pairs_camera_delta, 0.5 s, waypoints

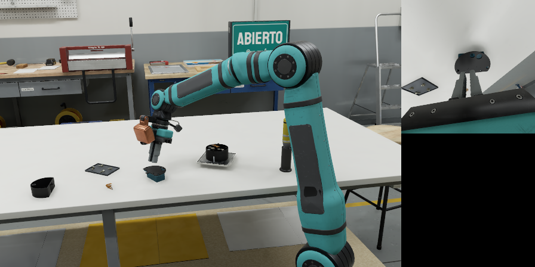R -180 97 1411, -20 98 5, 75 19 -63, 10. Camera 607, -2 -95 -32

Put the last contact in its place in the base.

position x=-159 y=+70 z=-88 rotation rx=+25.1 ry=+6.1 rz=-20.7
